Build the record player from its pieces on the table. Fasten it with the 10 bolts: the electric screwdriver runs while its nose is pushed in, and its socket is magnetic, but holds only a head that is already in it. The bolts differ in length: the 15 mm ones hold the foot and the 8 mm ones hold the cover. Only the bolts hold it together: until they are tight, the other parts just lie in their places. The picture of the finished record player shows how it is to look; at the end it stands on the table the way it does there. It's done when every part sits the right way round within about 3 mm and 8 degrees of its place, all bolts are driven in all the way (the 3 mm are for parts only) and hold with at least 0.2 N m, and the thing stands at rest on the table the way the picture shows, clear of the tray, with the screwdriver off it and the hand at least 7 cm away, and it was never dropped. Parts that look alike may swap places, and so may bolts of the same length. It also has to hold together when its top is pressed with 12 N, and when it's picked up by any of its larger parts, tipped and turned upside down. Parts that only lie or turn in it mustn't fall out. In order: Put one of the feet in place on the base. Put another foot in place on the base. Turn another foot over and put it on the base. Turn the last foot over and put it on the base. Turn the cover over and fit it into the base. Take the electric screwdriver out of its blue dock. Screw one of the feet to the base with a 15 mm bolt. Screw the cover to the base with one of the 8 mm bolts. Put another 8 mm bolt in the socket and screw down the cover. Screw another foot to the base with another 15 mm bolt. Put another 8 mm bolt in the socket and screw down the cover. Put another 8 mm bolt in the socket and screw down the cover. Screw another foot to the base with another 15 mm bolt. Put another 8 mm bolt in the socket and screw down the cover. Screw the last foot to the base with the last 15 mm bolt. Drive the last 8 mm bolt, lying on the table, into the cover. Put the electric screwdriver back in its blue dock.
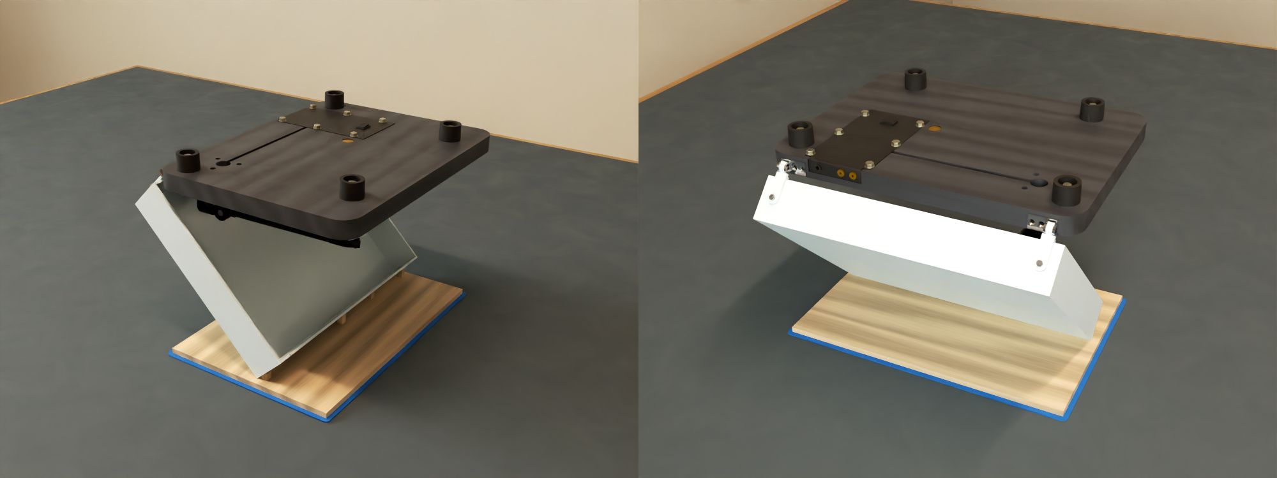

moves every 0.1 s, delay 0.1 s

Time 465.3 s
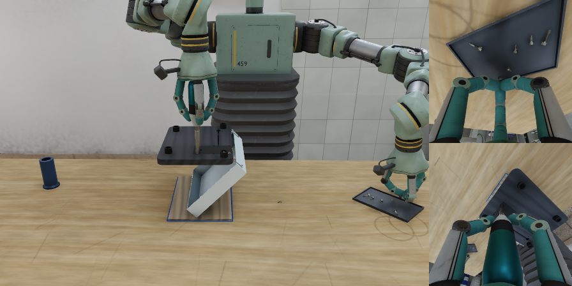C522 R490564452502600501489499599022t500481646i520512647m487509646e453509512 L626625462516599506424509565000t500508631i507495631m493496630e645547520

hold
hold
Rm529482476
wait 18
R499497502
R500491502m529483476
R500485502
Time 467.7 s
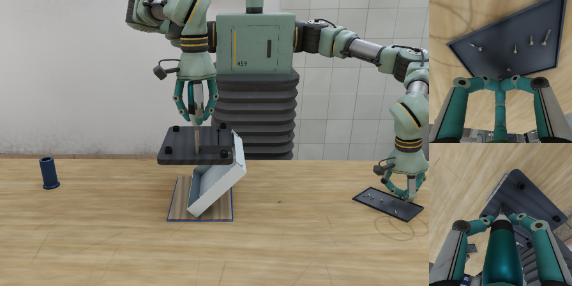C522 R490563452502600501489499599022t500481646i520512647m487509646e453508512 L626625462516599506424509565000t500508631i507495631m493496630e645547520

R500480502
R499480502
R499481502
R499484501
